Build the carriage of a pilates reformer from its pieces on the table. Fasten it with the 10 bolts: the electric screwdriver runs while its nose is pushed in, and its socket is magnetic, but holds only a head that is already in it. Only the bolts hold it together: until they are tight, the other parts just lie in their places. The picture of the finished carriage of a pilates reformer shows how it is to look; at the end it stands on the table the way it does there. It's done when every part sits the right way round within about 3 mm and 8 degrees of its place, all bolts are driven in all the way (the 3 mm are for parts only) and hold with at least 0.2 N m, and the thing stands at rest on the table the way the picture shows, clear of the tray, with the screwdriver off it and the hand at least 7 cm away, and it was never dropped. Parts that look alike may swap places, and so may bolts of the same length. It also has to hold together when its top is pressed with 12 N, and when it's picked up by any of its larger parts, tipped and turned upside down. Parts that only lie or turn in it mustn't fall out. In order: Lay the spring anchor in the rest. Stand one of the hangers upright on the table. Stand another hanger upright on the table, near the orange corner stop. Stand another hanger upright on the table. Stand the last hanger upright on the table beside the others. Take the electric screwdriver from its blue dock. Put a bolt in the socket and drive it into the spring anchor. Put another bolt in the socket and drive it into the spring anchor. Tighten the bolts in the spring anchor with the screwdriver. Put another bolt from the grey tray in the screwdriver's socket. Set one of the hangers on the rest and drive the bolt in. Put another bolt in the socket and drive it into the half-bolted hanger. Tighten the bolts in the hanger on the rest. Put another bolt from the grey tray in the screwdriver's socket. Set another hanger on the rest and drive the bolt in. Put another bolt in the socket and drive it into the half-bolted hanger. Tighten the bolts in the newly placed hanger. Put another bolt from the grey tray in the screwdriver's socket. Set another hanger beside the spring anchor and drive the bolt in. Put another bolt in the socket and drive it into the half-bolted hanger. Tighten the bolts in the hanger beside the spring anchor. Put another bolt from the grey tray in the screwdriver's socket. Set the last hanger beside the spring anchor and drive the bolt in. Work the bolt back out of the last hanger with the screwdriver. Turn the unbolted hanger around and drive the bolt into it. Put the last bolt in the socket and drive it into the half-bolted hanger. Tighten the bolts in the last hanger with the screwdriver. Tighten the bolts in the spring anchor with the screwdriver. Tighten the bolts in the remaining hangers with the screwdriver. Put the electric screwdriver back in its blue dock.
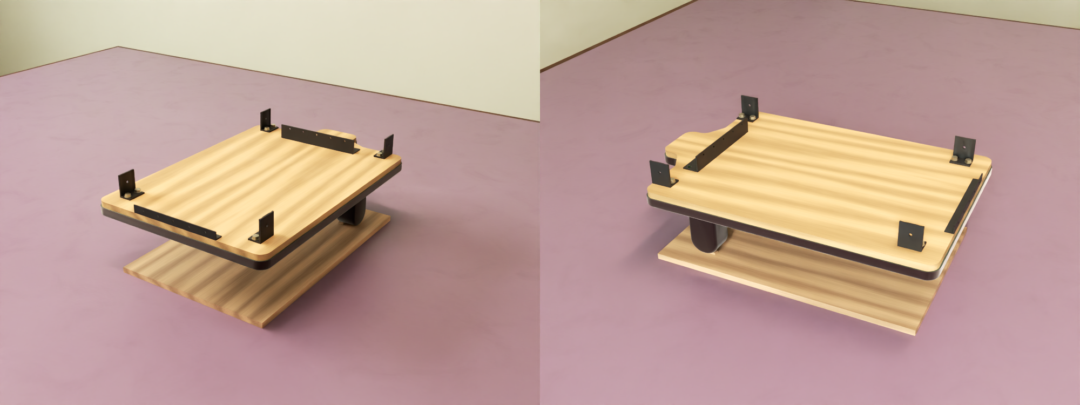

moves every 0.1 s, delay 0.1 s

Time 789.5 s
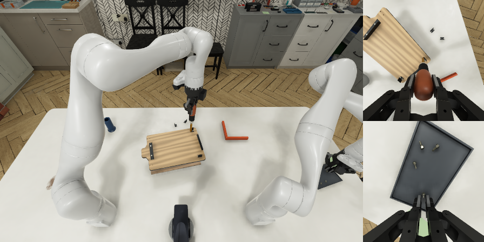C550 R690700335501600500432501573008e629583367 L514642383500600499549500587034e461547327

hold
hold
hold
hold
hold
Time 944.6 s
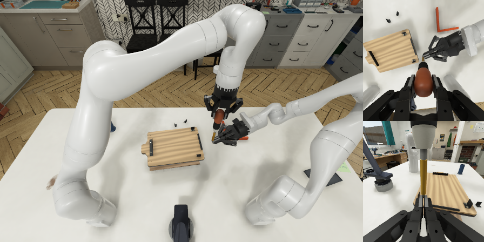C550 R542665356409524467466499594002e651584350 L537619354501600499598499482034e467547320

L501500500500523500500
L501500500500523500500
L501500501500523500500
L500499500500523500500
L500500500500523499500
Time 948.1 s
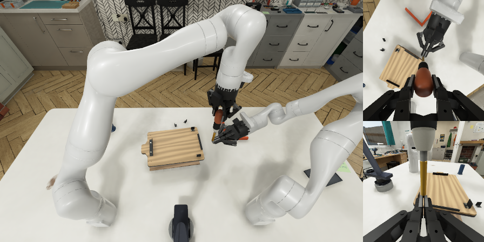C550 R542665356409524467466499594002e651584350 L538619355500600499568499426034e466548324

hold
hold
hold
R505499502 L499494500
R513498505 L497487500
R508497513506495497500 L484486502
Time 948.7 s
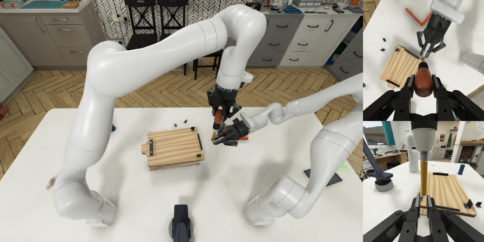C550 R542664356409524467466499594013e651584350 L538619355500600499568500426034e467548324

R492496521513487493500 L467492505
R476495526519480489500 L453498508
R469497529521479488500 L449499507
R464497529522478488500 L448498508
R464498531522479488504 L447498510
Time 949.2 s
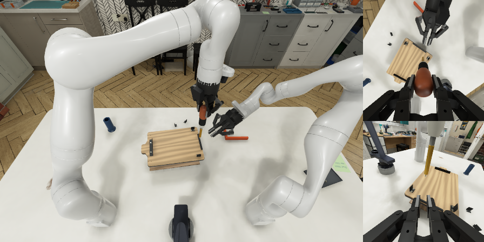C550 R537662367422545455444484581013e634573357 L520616357500600499568499426034e451540320

R464500530523479488500 L447499510
R466505530523479487500 L448500508
R466510530522479487496 L447500508
R468514531522479488500 L448500508
R467519532523479488500 L447499508
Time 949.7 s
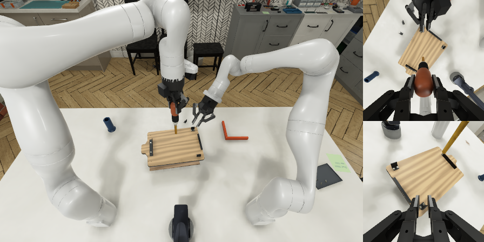C550 R519664383454577456414474544017e600566365 L492616362500600499568499426034e433532311

R466522532523479488500 L448499509
R466524531522479487500 L447498510
R466526531523479487500 L446498510
R466528530522480488500 L445498509
R468530529521481489500 L446499508
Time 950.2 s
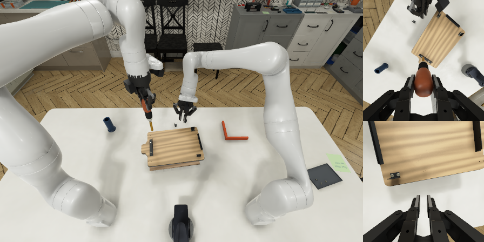C550 R501675400487597480401486498014e568570368 L464616367500600499568499426034e422530301

R479529521516486492500 L448500508
R488525510509493496500 L449499508
R498517505 L449499507
R500509500 L448499507
L447500508
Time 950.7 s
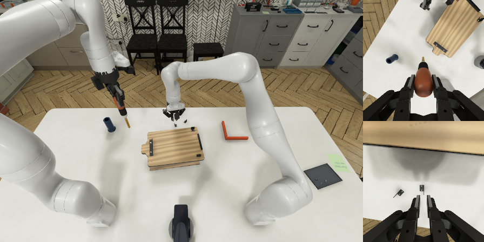C550 R491688408501600500403501477014e550576368 L435616371500600499568499426034e418529295

L446500508
L448499508
L450498507
L459499506
L471500504
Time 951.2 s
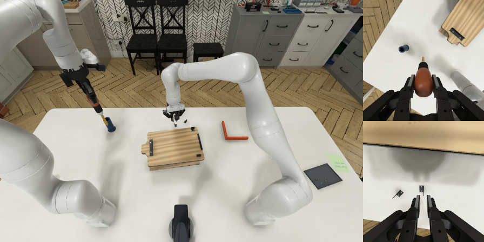C550 R491688408501600501403501477014e550576368 L408615375500600499568499426034e416529298

L485500502
L494500501
hold
hold
hold
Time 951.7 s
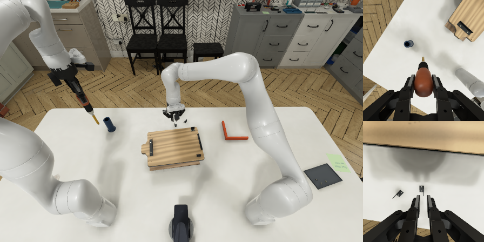C550 R491688408501600501403501477014e550576368 L399616377500600499568499427034e415529300

hold
hold
hold
hold
hold
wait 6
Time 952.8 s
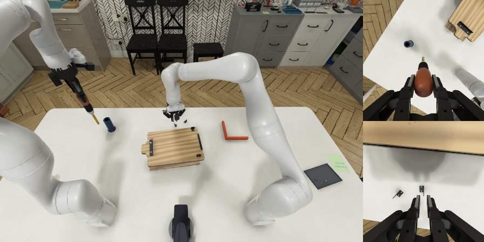C550 R491688408501600501403501477014e550576368 L399616377500600499568499427034e415529300

hold
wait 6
R500503500
R500510500
R500518500
R500519500500499500500
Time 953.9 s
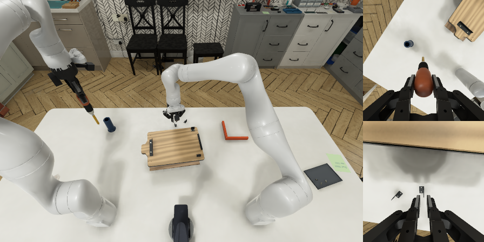C550 R491691408501600500403501477014e550577368 L399616377500600499568499427034e415529300

R500515500
R500510500
R500506501e496501499
R500504501
R499503500
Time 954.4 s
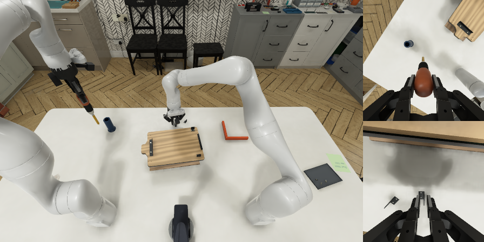C550 R491698408501600501403501476014e548580370 L399616377500600499568499427034e415529300

R500502500
hold
R500500500500500500486
hold
hold
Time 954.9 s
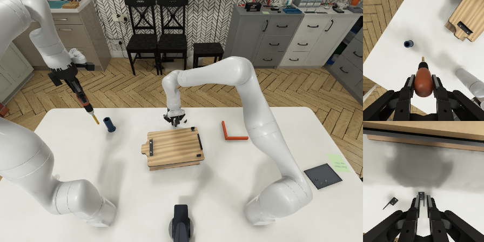C550 R491698408501600501403501476014e548580370 L399616377500600499568499427034e415529300

hold
hold
hold
hold
hold
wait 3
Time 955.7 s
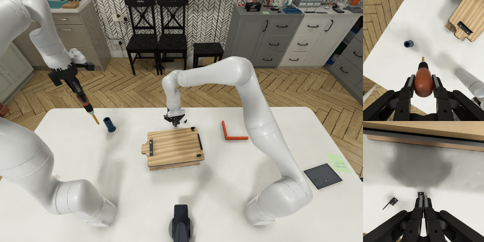C550 R491698408501600501403501476001e548580370 L399616377500600499568499427034e415529300

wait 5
R500495500
R499487499
R498478499500502500500
R496473497500505500500
R492475493500511500500
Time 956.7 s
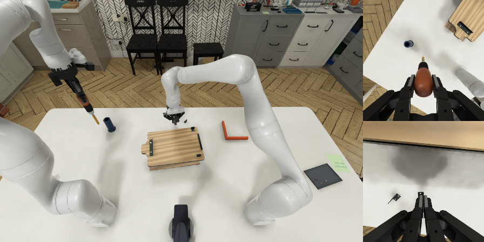C550 R491692408501600501402501478001e548578368 L399616377500600499568499427034e415529300

R487480488500517500500
R485486485500522499500
R485488484500524499500
R484489484500524500500
R484490484500524500500
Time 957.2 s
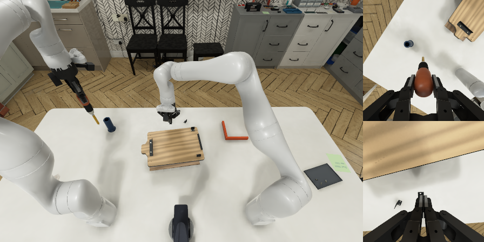C550 R483683401501600501401501514001e543572361 L399616377500600499568499427034e415529300

R484489484500524500500
R483488484500523500500
R483489484500523500500
R482489485500524501500
R482490485500524501500
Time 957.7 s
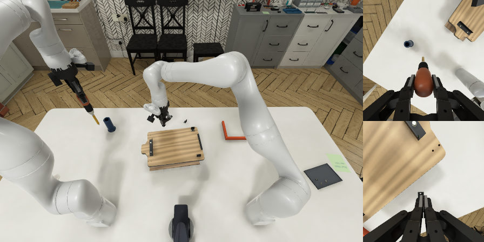C550 R475677393501600500417501556001e536568353 L399616377500600499568499427034e415529300

R484491485500524500500
R484490485500523500500
R483489486500523500500
R483490486500524500500
R483491484500524500500
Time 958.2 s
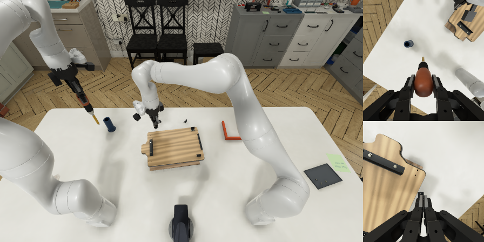C550 R466671385501600500449501586001e529566346 L399616377500600499568499427034e415529300

R484494484500523500500
R485499484500523500500
R489507488500518500500
R494514493500509500500
R499514499
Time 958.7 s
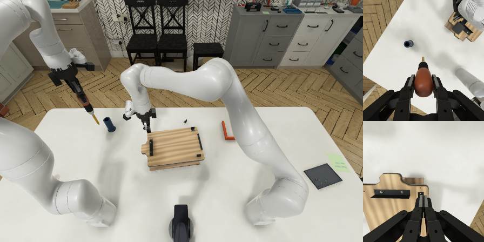C550 R459670378501600499483501599001e523566339 L399616377500600499568499427034e415529300

R500508500
hold
hold
hold
hold
hold
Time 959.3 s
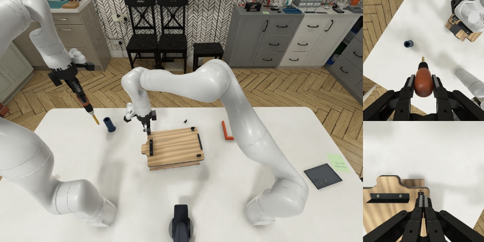C550 R458674378501600499486501599001e522567340 L399616377500600499568499427034e415529300

hold
hold
hold
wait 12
R499504499501500498500
R499507499501500497500
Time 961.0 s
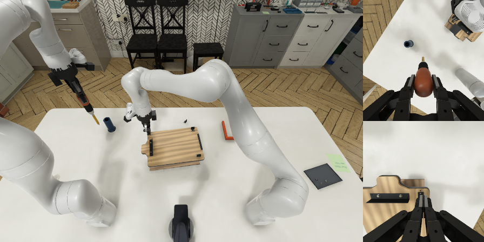C550 R458674378501600499486501599001e522567340 L399616377500600499568499427034e415529300

R500508498500500497500
R501504501
R500502501
R500503500
R500502500
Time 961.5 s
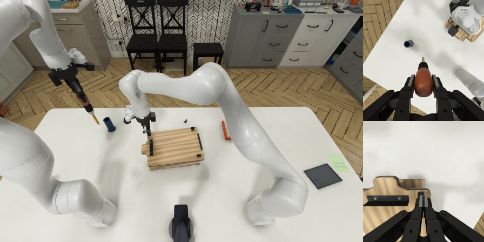C550 R458677378504600500486501599001e519570339 L399616377500600499568499427034e415529300

hold
R500501500
hold
hold
hold
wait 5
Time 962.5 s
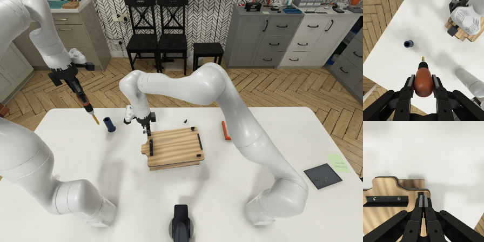C550 R458677378504600500486501599001e519570340 L399616377500600499568499427034e415529300

hold
hold
hold
hold
hold
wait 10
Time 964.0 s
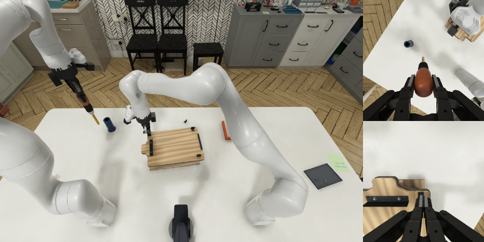C550 R458677378504600500486501599001e519570340 L399616377500600499568499427034e415529300

hold
hold
hold
hold
hold
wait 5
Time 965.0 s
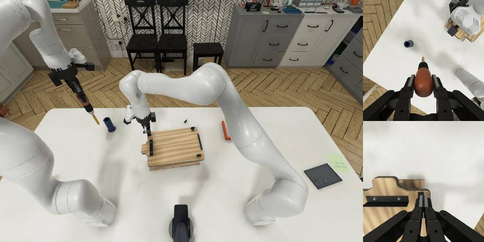C550 R458677378504600500486501599001e519570340 L399616377500600499568499427034e415529300

hold
hold
hold
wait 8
R500501500500500500514
R500501500500500500506
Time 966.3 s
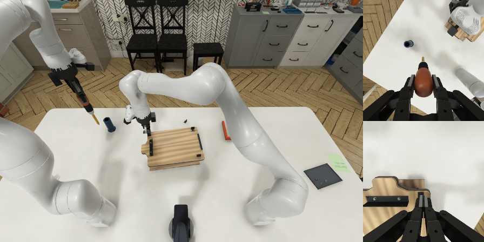C550 R458677378504600500486501599001e519570340 L399616377500600499568499427034e415529300

hold
hold
hold
hold
R500494500 L505500500
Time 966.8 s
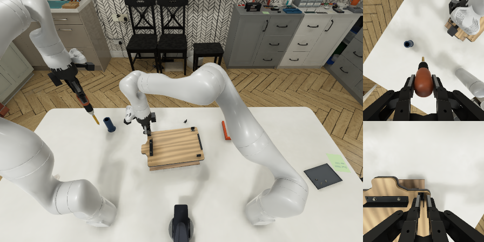C550 R458677378504600500486501599012e519570340 L399616377500600499568499427034e415529300

R500486500 L513502499
R505478500 L526505499
R515476499 L539507500
R527481498500501500500 L547507500
R534491497500502500500 L549506498
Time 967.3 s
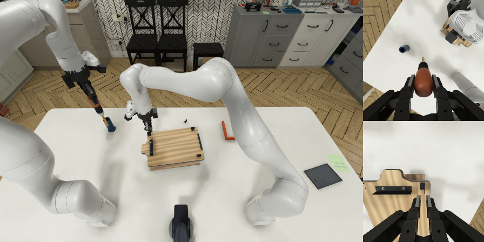C550 R463669377504600500486500599012e523565338 L412619376500600499568499427034e416529299

R541499495500502500500 L550506498
R547501495500502500500 L552508499
R551499495 L552510499
R554499494500502500500 L552510500500500499500
R556499493500502500500e534476486 L550510500
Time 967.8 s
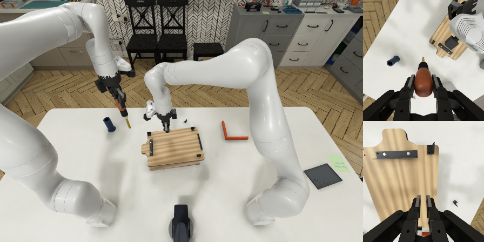C550 R486668375504600500489500599012e538552334 L439623376500600499568500427034e419529300

R557499492500502500500 L546512500
R556499492499502500500 L534514500
R554498493499502500500 L517517500
R553497494500502500500 L504514500
R554498494500502500500
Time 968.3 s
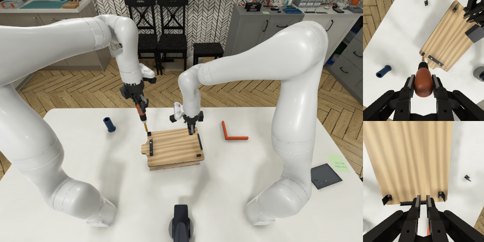C550 R516667371503600500493500600012e557540327 L457631376500600499568499427034e423531307

R555499494500503500500
R556499492
R556500490500502500500
R557503489499502500500
R556505488499502500500
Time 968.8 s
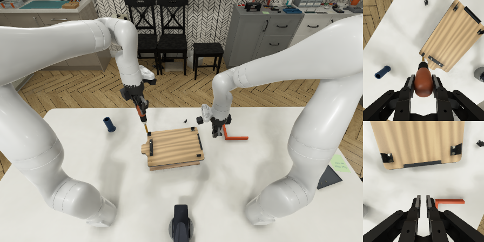C550 R546667366503600500497500600012e572534318 L457632375501600499568499427034e423531308

R555504487500502500500
R554504486500502500500
R554505485500502500500
R554507484500502500500
R553508482500502500500
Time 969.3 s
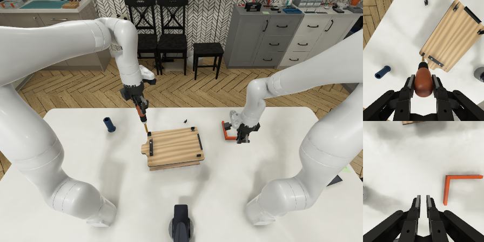C550 R575670359502600499500501600012e583531309 L457632376501600499568499427034e423531308

R552509482500502499500
R551510482500502499500
R548510483500502500500
R545510484500502500500
R543509484
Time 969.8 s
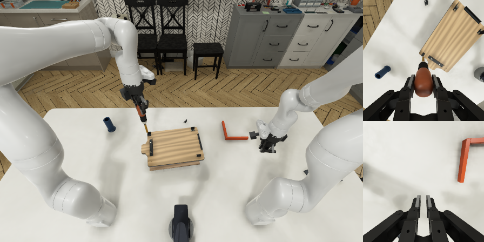C550 R602675350501600500503500600012e590530306 L457632376501600499568499427034e423531308

R540507484500501499500e510502506
R540507483499502499500
R543508483
R546509482500502500500
R548510481
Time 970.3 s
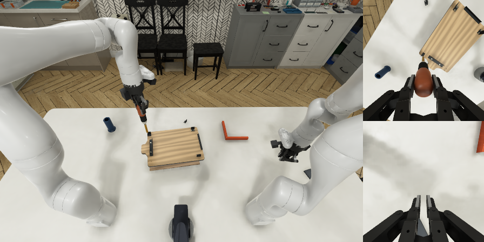C550 R624679341501600499506501600012e598532309 L457632376501600499568499427034e423531308

R549511480500502500500
R550511479
R551510479500502499500
R552510480500502499500
R551511481500502500500
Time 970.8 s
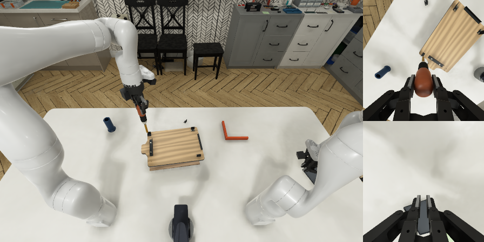C550 R651685330500600500509500600012e616536311 L457632376501600499568499427034e423531308

R548513481500502500500
R536516486
R519519493
R505516498e516509501
hold
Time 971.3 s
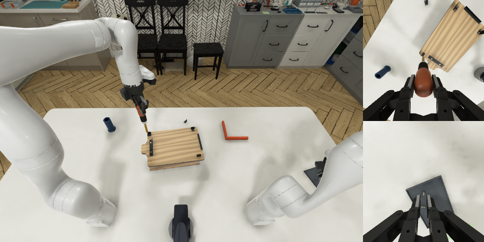C550 R669693323500600500511500599012e634544310 L457632376500600499568499427034e423531308

hold
R500499501
hold
hold
hold
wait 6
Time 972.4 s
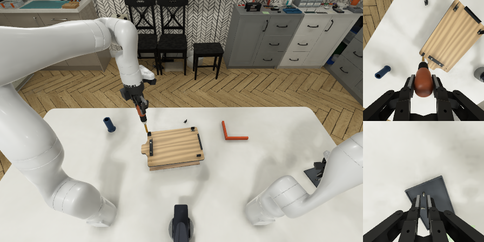C550 R669694323501600500511500599012e635545309 L457632376500600499568499427034e423531308

hold
hold
hold
hold
hold
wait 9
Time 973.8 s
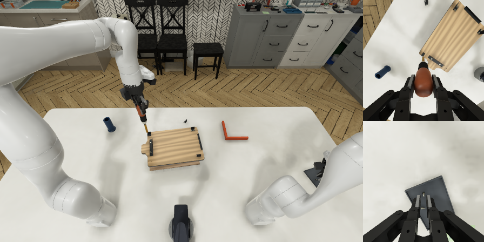C550 R669694323500600500511500599012e635545309 L457632376500600499568499427034e423531308

hold
hold
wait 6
R499504500 L500503500
R498510501 L500508501
R497513501 L500511501
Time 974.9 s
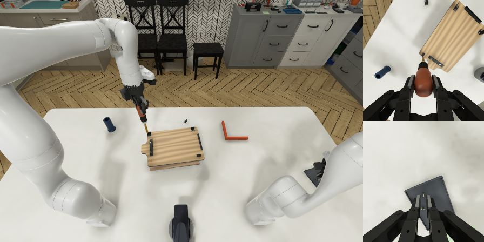C550 R669695323501600500511500599012e636545310 L457633376500600499568499427034e423531308

R498509501 L499509501
R499505500 L499507501
R500504500 L500505501
R500504500 L500504500
R499503501 L501503500
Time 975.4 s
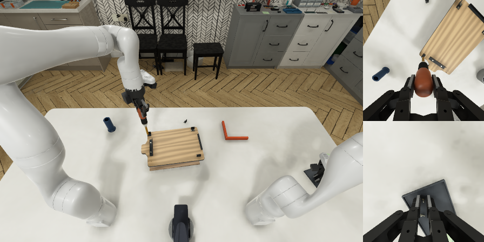C550 R668699323501600500511500599012e639548311 L456638376500600499568499427034e424531310

R499502501 L500501501
L500500501
L499500501
R501500500
L498500500
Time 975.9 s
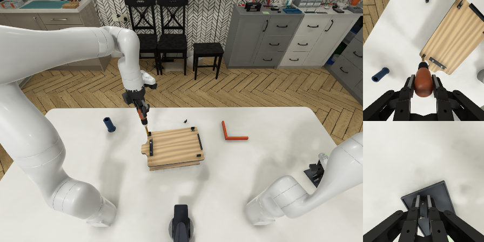C550 R668700323500600500511500599012e640548312 L456638376500600499568499427034e424531310

L498500500
hold
L500499500
L502500500
L502500500
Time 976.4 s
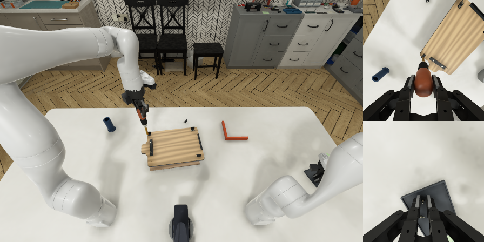C550 R668700323500600500511500599012e640548312 L456639376500600499568499427034e424531310

hold
L501499499
hold
L500500500
hold
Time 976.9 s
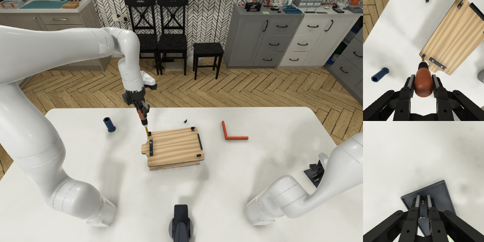C550 R668700323500600500511500599012e640548312 L457639376500600499568499427034e424531310

hold
hold
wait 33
R500500500500500500488
L500500500
hold
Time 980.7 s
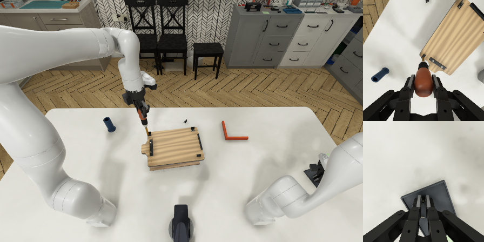C550 R668700323500600500511500599007e640548312 L456639376500600499568499427034e424532310

hold
hold
L501500499
hold
L501499500
L500499502
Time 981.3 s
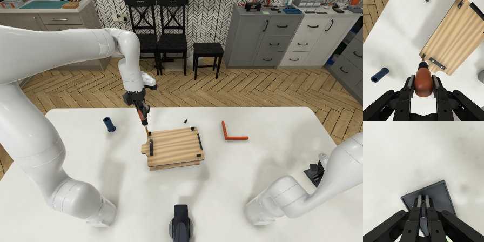C550 R668700323501600500511500599006e640548312 L457640376500600499568499427034e424532310

L499499502
L498500501
L498500499
L499500498
L501500498
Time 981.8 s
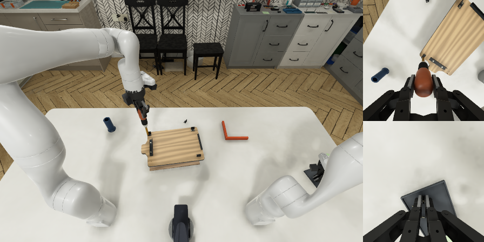C550 R668700323500600500511500599006e640548312 L456640376501600499568499427034e424532311

L502500500
L502500501
L500499502
L499500501
L498500500
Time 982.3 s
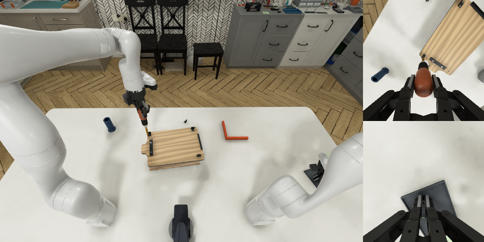C550 R668700323501600500511500599006e640548312 L456640376500600499568499427034e424532311

L499500499
hold
hold
hold
hold
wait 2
